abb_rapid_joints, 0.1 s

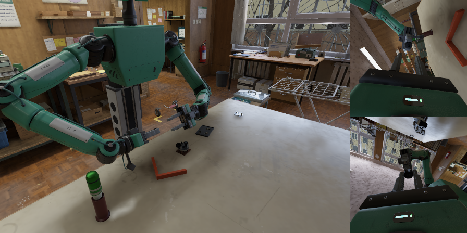R joints 51 70 -87 103 -3 53 26, 464 -223 183, 3 100 -5, -86 0 -50, 25. L joints 29 22 -57 100 113 -34 -15, 477 -131 188, 0 -100 0, 50 0 -87, 37. Torso joints 678. Base. Camera 1014 -663 602, -62 64 -45, 72 69 -2
T_ROB_R: MoveAbsJ [51.1,69.5,-86.7,103.1,-2.5,53.4,25.5], vmax, fine, tool0;
T_ROB_R: g_MoveTo 24.7;
T_ROB_L: MoveAbsJ [29.3,21.6,-57.1,100.2,113.4,-33.8,-15.2], vmax, fine, tool0;
T_ROB_L: g_MoveTo 36.6;
Set_torso [678.2];
Set_base [0.0,0.0,0.0];

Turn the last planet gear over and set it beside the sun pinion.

T_ROB_R: MoveAbsJ [50.6,66.2,-86.1,102.4,-2.2,53.4,25.3], vmax, fine, tool0;
T_ROB_R: g_MoveTo 0.0;
T_ROB_L: MoveAbsJ [29.5,21.5,-57.2,100.2,113.2,-33.6,-15.1], vmax, fine, tool0;
